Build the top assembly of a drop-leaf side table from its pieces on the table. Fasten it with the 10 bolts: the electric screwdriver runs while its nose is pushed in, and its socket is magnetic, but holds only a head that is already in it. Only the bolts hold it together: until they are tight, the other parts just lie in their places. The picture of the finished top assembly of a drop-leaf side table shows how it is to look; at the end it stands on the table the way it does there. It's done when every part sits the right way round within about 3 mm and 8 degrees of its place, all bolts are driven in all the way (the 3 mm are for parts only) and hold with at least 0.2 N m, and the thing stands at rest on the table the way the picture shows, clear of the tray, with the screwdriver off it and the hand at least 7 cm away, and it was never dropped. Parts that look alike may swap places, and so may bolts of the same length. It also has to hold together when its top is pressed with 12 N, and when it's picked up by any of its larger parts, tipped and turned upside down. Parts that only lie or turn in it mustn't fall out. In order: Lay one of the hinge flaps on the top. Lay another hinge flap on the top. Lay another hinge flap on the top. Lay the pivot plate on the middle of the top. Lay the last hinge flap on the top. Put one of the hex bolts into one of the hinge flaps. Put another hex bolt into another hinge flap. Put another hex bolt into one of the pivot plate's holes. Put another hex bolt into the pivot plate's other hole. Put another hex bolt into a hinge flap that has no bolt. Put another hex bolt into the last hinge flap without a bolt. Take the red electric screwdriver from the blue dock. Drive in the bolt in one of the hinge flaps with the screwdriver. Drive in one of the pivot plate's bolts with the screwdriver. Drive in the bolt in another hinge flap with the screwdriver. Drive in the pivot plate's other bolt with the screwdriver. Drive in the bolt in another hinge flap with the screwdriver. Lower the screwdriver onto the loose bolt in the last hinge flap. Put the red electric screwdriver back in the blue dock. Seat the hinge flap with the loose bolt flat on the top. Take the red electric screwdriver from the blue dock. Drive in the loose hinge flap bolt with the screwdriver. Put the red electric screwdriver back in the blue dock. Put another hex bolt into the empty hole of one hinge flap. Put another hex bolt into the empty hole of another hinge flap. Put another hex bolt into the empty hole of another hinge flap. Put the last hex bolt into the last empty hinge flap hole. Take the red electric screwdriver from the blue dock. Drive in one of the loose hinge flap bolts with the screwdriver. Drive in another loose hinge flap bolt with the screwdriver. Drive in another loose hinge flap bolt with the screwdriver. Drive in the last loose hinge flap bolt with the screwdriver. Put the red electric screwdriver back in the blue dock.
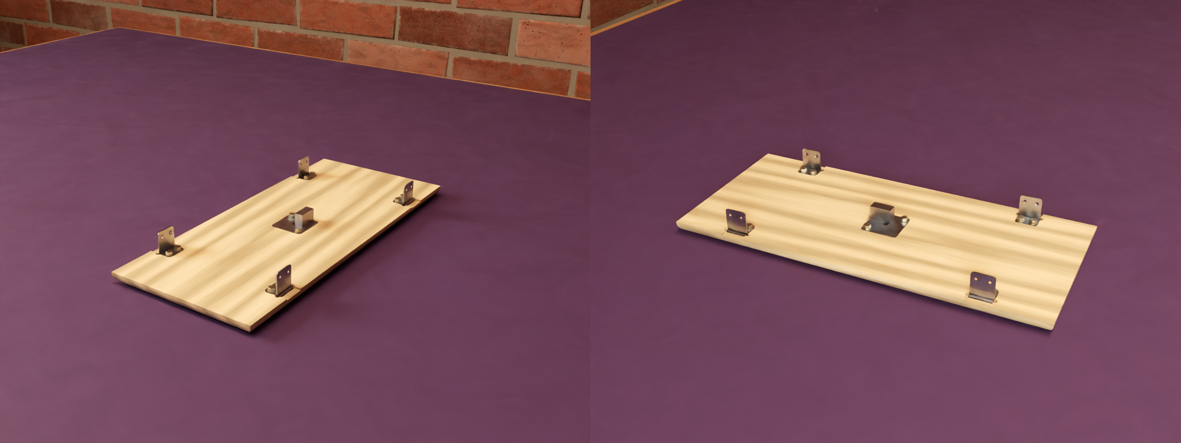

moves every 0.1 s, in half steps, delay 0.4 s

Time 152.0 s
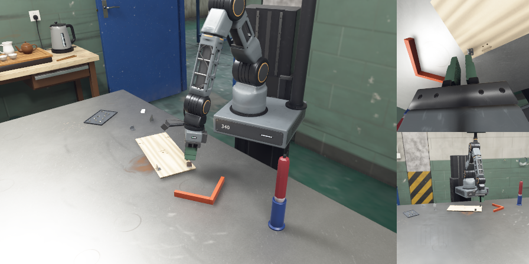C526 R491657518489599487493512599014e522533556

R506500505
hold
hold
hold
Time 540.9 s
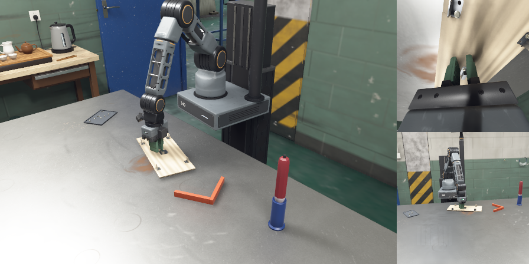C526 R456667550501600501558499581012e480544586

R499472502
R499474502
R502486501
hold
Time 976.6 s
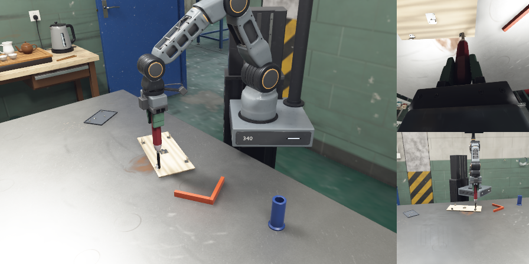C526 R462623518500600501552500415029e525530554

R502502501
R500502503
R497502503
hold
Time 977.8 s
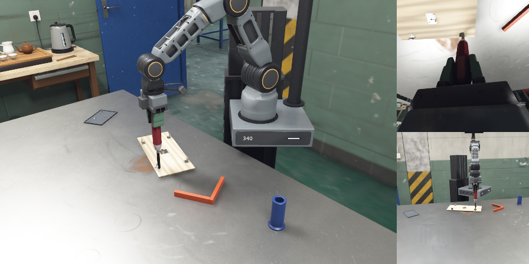C526 R462623518500600500552500415029e526530554

R499500502
R496500502
hold
hold
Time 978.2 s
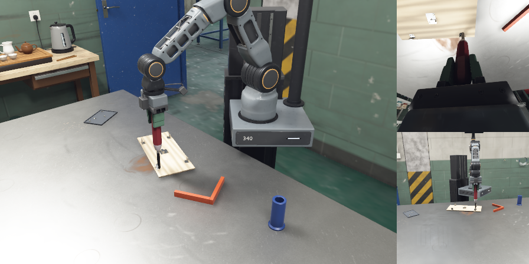C526 R463623518500600500552500415029e526530554

R500502500
hold
R501504498
hold
hold
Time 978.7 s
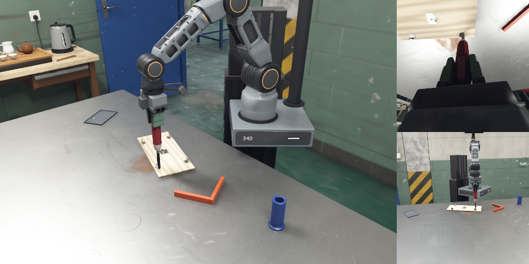C526 R462623518501600500552500415029e525530554

hold
hold
hold
hold
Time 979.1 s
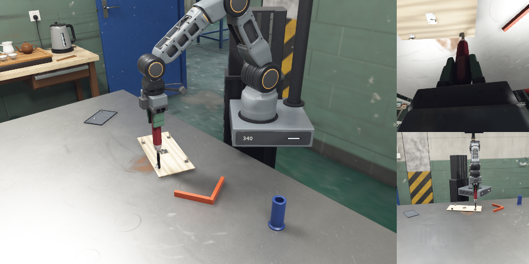C526 R462623518500600500552500415029e526530554

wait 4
R500500500
R498494499
R500482497
R500468494
R502466491
R504474483
R506486484
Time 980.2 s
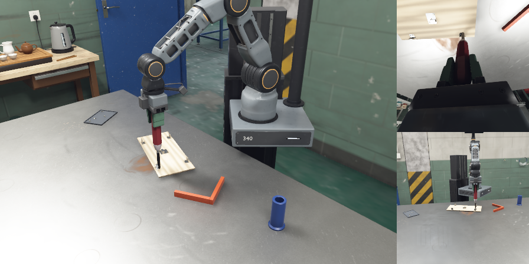C526 R462622518500600500552500415029e526530554

hold
hold
R500498500
hold
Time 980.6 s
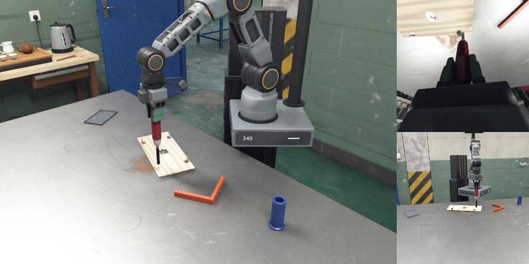C526 R463616515500600500552500415029e528529554

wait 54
R499500504
R498502509
R497508516
R496512520
R498516514
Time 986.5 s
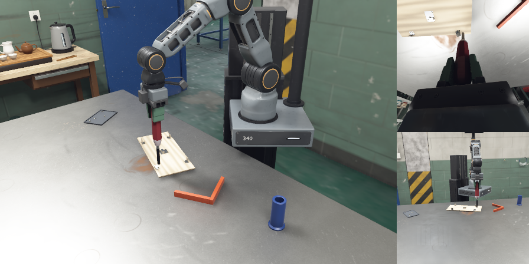C526 R463616515500600500552500415029e528529554

R502518507
R500514503
R500506503
hold
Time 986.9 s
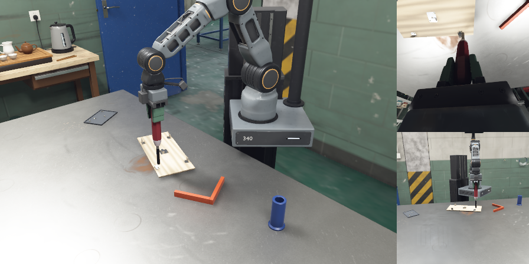C526 R462619518500600500552500415029e527529555

hold
hold
hold
hold
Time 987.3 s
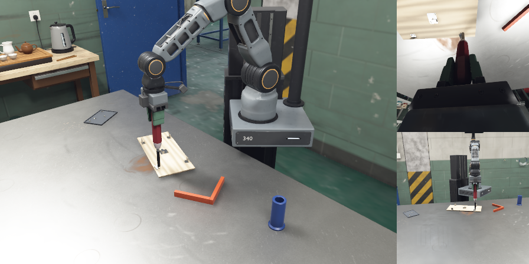C526 R463622519500600500552500415029e527529555

hold
hold
hold
hold
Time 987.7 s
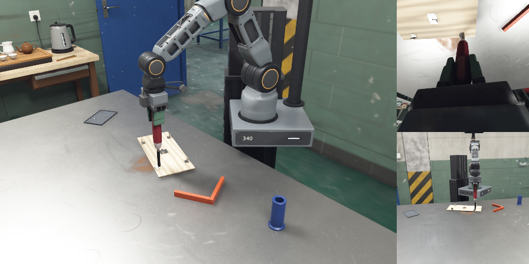C526 R463622519500600500552500415029e527529555

hold
hold
R501500498
hold
R500498500
R500496500
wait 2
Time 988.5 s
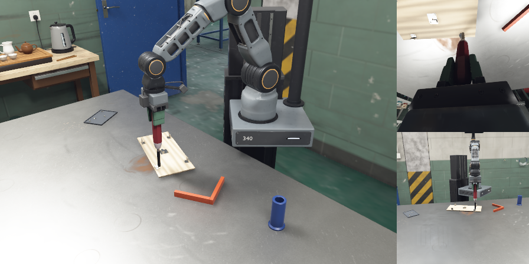C526 R463622519500600500552500415029e527529555

hold
hold
hold
hold
